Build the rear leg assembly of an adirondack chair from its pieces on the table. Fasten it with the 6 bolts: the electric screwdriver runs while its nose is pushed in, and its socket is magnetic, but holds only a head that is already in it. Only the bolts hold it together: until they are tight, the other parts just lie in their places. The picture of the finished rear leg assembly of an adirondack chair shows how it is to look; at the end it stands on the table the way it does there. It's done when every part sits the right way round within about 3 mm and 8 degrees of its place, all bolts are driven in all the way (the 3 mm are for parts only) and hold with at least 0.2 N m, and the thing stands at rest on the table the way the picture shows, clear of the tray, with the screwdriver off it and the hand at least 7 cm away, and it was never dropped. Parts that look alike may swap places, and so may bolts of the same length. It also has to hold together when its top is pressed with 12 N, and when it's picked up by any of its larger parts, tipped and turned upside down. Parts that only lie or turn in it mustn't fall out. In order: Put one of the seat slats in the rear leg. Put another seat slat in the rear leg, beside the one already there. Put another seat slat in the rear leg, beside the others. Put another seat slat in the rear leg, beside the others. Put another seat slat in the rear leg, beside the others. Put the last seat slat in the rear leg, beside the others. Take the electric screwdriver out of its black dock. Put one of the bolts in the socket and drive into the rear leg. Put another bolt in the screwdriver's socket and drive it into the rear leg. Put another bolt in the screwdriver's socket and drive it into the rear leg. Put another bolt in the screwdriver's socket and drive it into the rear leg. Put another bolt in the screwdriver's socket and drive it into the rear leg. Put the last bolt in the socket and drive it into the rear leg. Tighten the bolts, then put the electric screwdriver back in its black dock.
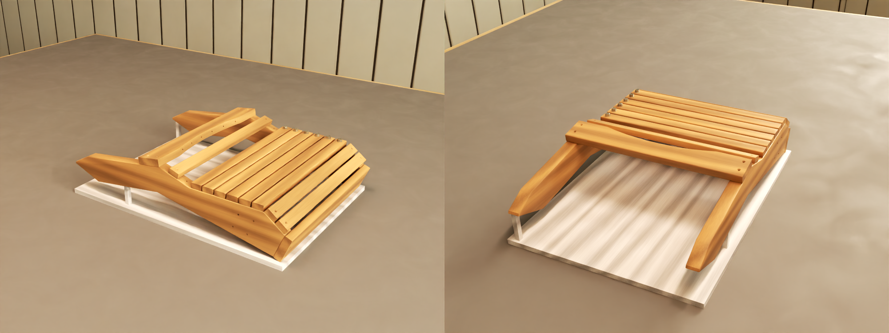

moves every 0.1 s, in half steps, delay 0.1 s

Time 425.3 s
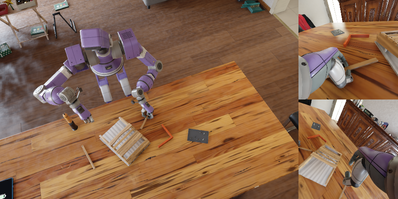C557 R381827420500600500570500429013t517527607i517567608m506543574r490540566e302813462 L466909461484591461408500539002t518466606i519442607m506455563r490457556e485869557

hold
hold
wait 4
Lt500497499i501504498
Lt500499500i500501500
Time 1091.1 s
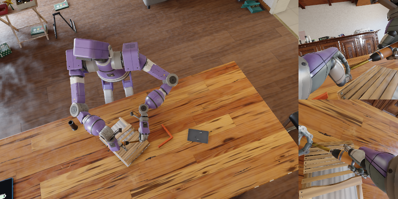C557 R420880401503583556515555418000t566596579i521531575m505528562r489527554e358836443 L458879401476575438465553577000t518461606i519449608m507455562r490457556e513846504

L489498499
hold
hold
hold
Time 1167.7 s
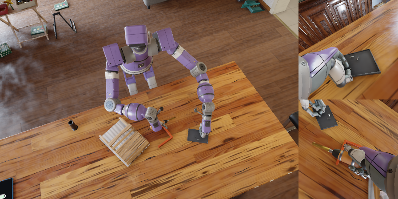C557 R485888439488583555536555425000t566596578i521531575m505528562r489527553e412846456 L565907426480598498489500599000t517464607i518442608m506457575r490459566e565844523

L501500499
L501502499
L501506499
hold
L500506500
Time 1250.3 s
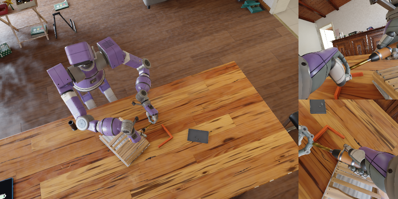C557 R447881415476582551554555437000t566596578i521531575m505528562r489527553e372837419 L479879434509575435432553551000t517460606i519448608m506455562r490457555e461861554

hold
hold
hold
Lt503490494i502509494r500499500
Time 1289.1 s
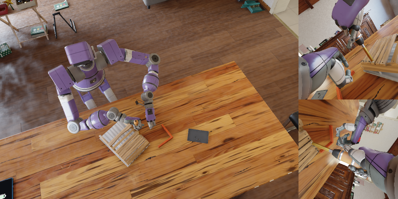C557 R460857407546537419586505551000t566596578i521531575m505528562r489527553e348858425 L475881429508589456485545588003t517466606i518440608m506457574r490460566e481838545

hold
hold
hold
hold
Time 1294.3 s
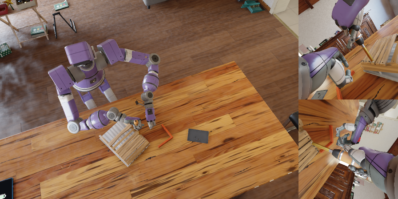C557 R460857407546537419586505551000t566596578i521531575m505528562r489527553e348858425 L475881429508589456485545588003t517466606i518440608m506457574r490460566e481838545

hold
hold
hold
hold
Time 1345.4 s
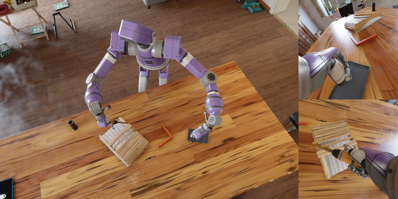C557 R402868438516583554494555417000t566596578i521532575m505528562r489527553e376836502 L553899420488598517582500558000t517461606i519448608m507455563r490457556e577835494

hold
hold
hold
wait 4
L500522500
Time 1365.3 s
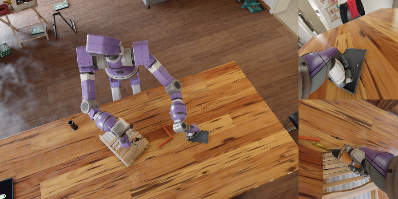C557 R437881407503582556515556418000t566596578i521532575m505528562r489527553e375837449 L554908421511598483415500447001t517465606i518441608m507457574r490460566e518849489

hold
L501508501
hold
L501506501t500497499i500503499m500500498r500500499
Lt501496499i501504499m500500497r500500497
L500504500m500500497
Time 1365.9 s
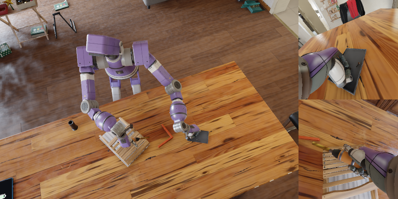C557 R437881407503582556515556418000t566596578i521532575m505528562r489527553e375837449 L554909421511598482415500447000t518463605i519443606m507457573r490460565e517849489

Lm500500497r500500497
Lt500498500i500501500m500500497r500500497
Li500501500m500500497
Lt500498500i500502500m500500497r500500497
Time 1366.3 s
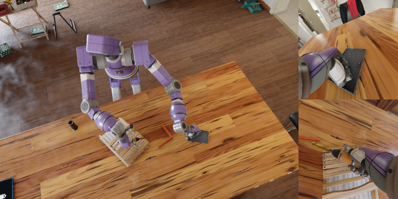C557 R437881407503582556515556418000t566596578i521532575m505528562r489527553e375837449 L554909421511598483415500447000t518460604i519445606m507457570r490459561e517849489

Lm500500497r500499497
Lt500498500i500502500m500500497
L500496500m500500497r500499497
L500486500m500500497
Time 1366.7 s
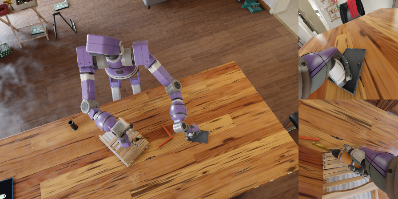C557 R437881407503582556515555418000t566596578i521532575m505528562r489527553e375837449 L554909421511598483415500447000t518460605i519446606m507457566r490459558e517849489

L501474501t500497499i500503499m500499498r500499498
L501466501
L500474500m500499499r500499499
Lm500499499
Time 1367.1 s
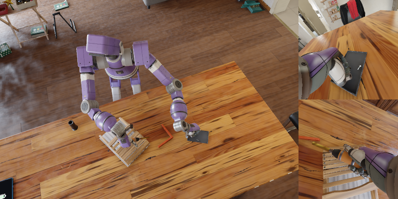C557 R437881407503582556515555418000t566596578i521532575m505528562r489527553e375837449 L554903421511598482415500447000t518459605i519446607m507456563r490457556e519847490

hold
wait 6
Li501504498
hold
hold
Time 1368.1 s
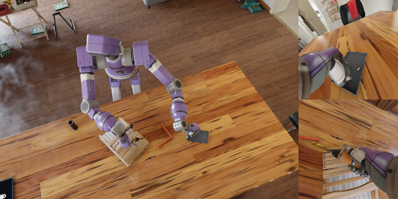C557 R437881407503582556515556418000t566596578i521532575m505528562r489527553e375837449 L554903421511598483415500447000t518460605i519447607m507455563r490457555e519847490

Lt500496498
hold
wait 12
L496500501500504500500
L486496499497510497500
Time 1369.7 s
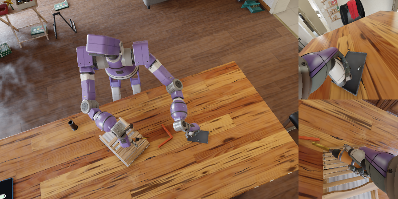C557 R437881407503582556515556418000t566596578i521532575m505528562r489527553e375837449 L554903421511598483415500447000t518460605i519447607m507455563r490457555e519847490

L475492499495518494500
L463490498493526493500
L455488497491532492500
L451486496489534491500
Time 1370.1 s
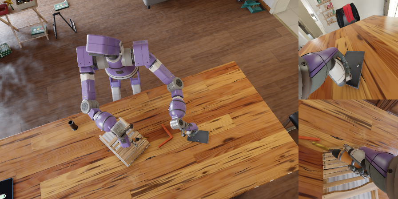C557 R437881407503582557515556418000t566596578i521532575m505528562r489527553e375837449 L549902420512597478409502458000t518460605i519447607m507455563r490457555e521849495

L451486496489534491500
L452486494491534490500
L451486493491534490500e518492527
L451486493489536491500
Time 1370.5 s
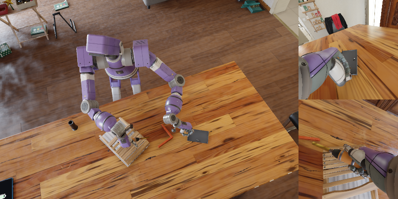C557 R437881407503582557515556418000t566596578i521532575m505528562r489527553e375837449 L539899419512594469402506481000t518459605i519447607m507455563r490457555e524849502

L453488496491534492500
L452488494491534492500
L452486494489534491500
L452486494489534491500
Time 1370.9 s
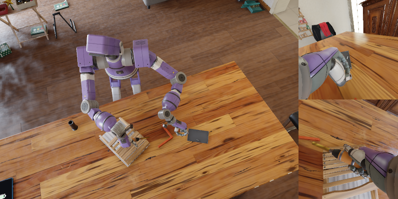C557 R437881407503582557515556418000t566596578i521532575m505528562r489527553e375837449 L528895417509590458401513508000t518459605i519447607m507455563r490457555e528848508

L452486497491534490500
L452486494491534490500
L454486493489534491500
L453488496489536491500e512484513
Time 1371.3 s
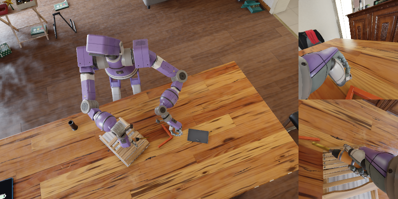C557 R437881407503582557515556418000t566596578i521532575m505528562r489527553e375837449 L519893415505587451406521527000t518459605i519447607m507455563r490457555e529847511

L453486496489536491500
L452486494489536491500
L452488494489534491500t501497499
L452486494489534491500
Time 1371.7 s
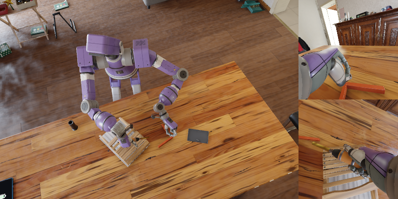C557 R437881407503582557515556418000t566596578i521532575m505528562r489527553e375837449 L508889414497583444419531550000t518459605i519447607m507455563r490457555e532844514

L454486493491534490500
L454486493491534490500
L452486494489536491500
L452486494489536491500e508488500
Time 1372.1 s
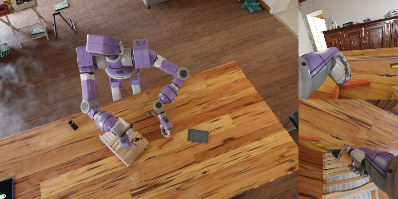C557 R437881407503582557515556418000t566596578i521532575m505528562r489527553e375837449 L499887412491580441433539563000t518459606i519447607m507455563r490457555e532843515

L455488495491534492500
L454486493489534491500
L456486493491532492500
L465490494492526494500
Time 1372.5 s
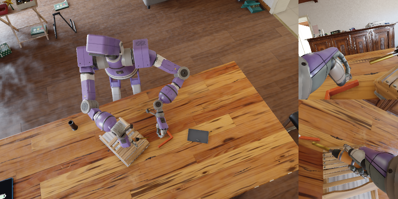C557 R437881407503582556515556418000t566596578i521532575m505528562r489527553e375837449 L489884411481577439454548574000t518459606i519447607m507455563r490457555e534841515

L475492496496518496500
L475494496497510497500
L480492496
L487496498
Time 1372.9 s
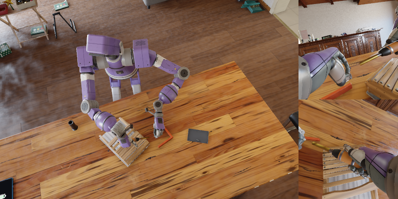C557 R437881407503582556515555418000t566596578i521532575m505528562r489527553e375837449 L481882410475575439466553578000t518459606i519447607m507455563r490457555e533842514

hold
hold
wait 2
L499500499t501493496i501506496m500500501r500500501
L493498498t501491495i501508495
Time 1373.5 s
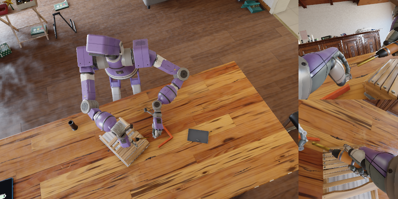C557 R437881407503582556515556418000t566596578i521532575m505528562r489527553e375837449 L481882409475575439466553578000t518459606i519447607m507455563r490457555e533842514

L490496498i501509494
L489496499t502490494
L490498498m500500499
Li497508495
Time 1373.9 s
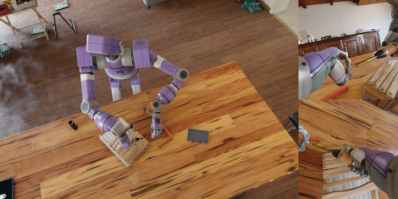C557 R437881407503582556515556418000t566596578i521532575m505528562r489527553e375837449 L479881409475575439466553578000t518459605i525448607m507455563r490457556e532843513

Lr500500499
hold
Lt504494497i498506496m500500501
Lt504497498i498504497m500500502r500500502
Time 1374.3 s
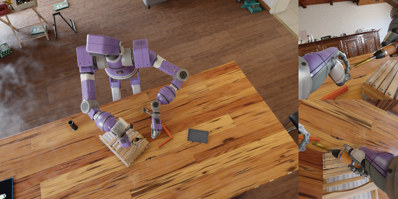C557 R437881407503582556515556418000t566596578i521532575m505528562r489527553e375837449 L478881409475575439466553578000t516458605i521447607m507455562r490457555e532844512

Lt504498499i499503498m500501504r500501503
Li501503498m500501504r500501504
Lt502496498m500501504r500501503
Lt501495498i501504498
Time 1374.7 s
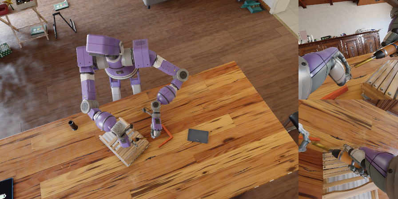C557 R437881407503582556515556418000t566596578i521532575m505528562r489527553e375837449 L478881409475575439466553578000t519459606i519447607m507456566r490458559e532844512

Lm500500501
Lt501494497i501505497m500500499
Lt501493496i501506496r500500499
Li501507496m500500498
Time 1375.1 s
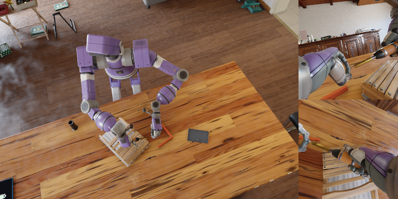C557 R437881407503582556515556418000t566596578i521532575m505528562r489527553e375837449 L478881409475575439466553578000t519459606i520447607m507456568r490458560e532844512

Lt501492496
Lt500492495i501508495r500499499
Lt501491495m500499499r500499498
Lt501490494i502509495m500499498
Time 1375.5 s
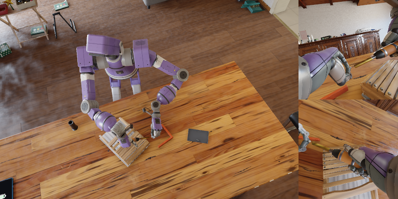C557 R437881407503582556515556418000t566596578i521532575m505528562r489527553e375837449 L478881409475575439466553578000t519459606i519447607m507456566r490458559e532844512

Li502509494
Li502510494m500500498r500500499
hold
hold
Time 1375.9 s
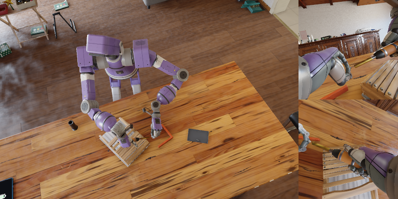C557 R437881407503582556515556418000t566596578i521532575m505528562r489527553e375837449 L478881409475575439466553578000t519459606i520447608m507455564r490457557e532844512

Lr500499499
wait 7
Lm500499499
hold
hold
hold
hold
hold
L496500501
L490500501
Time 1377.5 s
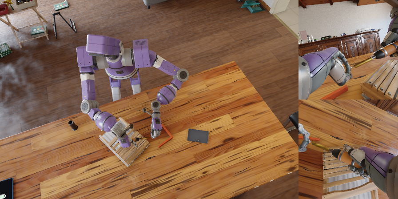C557 R437881407503582556515556418000t566596578i521532575m505528562r489527553e375837449 L478881409475575439466553578000t519459606i520447608m507454562r490456556e532844512

L487498501t500489493
L489496499
hold
L494498500
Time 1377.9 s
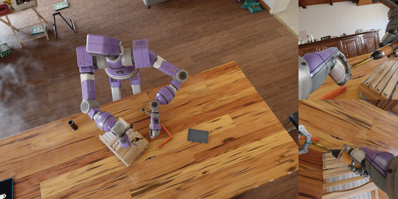C557 R437881407503582556515556418000t566596578i521532575m505528562r489527553e375837449 L476881409475575439466553578000t519459606i520447608m507454562r490456556e531845512

L494498500
hold
L496500498
hold
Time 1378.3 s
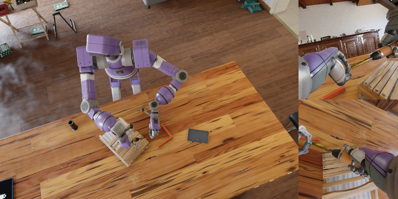C557 R437881407503582556515555418000t566596578i521532575m505528562r489527553e375837449 L475880409475575439466553578000t518459606i520447608m507454562r490456556e531845511

L499500499
L499498499i501510493
L500496500
L499496501e503494495
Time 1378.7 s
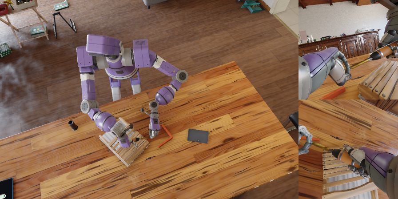C557 R437881407503582556515555418000t566596578i521532575m505528562r489527553e375837449 L475880408475575439466553578000t518459606i520447608m507454562r490456556e530845511

L499498501
L499502501
L497502500
hold
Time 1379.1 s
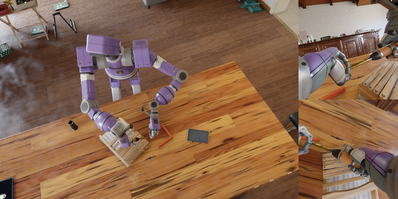C557 R437881407503582557515555418000t566596578i521532575m505528562r489527553e375837449 L475880409475575439466553578000t517459606i521447608m507454562r490456556e531845511

L499500499
L499500496
L499498499
L497496500
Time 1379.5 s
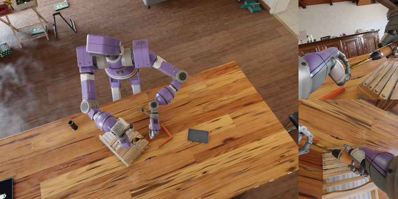C557 R437881407503582557515555418000t566596578i521532575m505528562r489527553e375837449 L475881408475575439466553578000t517459606i521447608m507454562r490456556e531845510

L494496500
L493498498t503490494
L490496498
L487494498
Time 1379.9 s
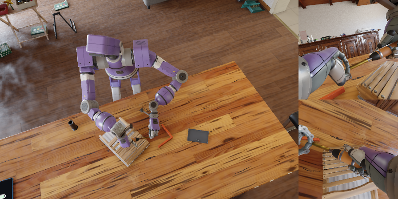C557 R437881407503582556515555418000t566596578i521532575m505528562r489527553e374837449 L474880408476575439466553578000t517459606i521447608m507454562r490456556e530845510

L487494498
L487496498
hold
hold
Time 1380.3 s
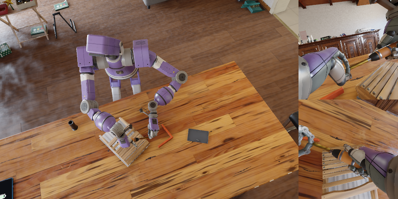C557 R436880407504582556515555418000t566596578i521531575m505528562r489527553e374837449 L473880407476575439466553578000t518459606i520447608m507454562r490456556e530846509

L493496501
hold
hold
hold
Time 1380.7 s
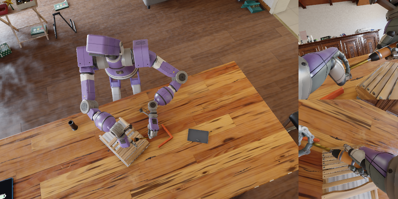C557 R436880407504582556515555418000t566596578i521531575m505528562r489527553e374837449 L473879408476575439466553578000t518459606i520447607m507454562r490456556e530846509

hold
hold
Lt502490493
L494500500t502492494i500508495
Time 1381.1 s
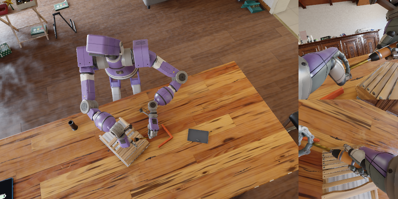C557 R436880407504582556515555418000t566596578i521531575m505528562r489527553e374837449 L473879408476575439466553578000t518459606i521447607m507454562r490456556e530846509

L499502501t502493495i500506496
L504504504t502494496i500505497
L508504506t503494497i501504498
L510504505t503495497
